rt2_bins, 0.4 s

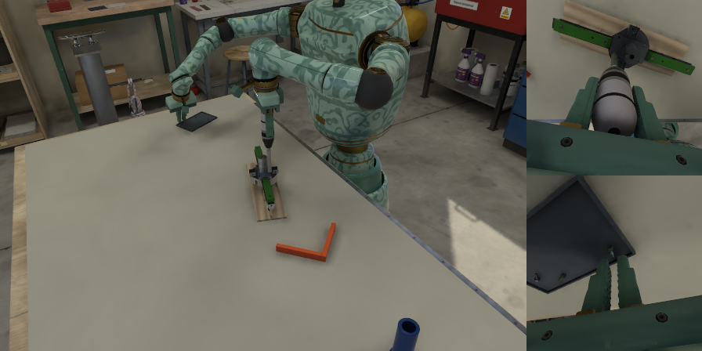R 577 -392 29, 3 -37 -93, 100 10 0, 9. L 471 207 230, -1 0 -100, -23 -97 0, 36. Base. Camera 908 1126 779, -34 -75 -57, -90 44 -5

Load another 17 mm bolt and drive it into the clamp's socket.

0 128 128 128 128 128 128 233 129 128 125 128 128 128 253 128 128 128
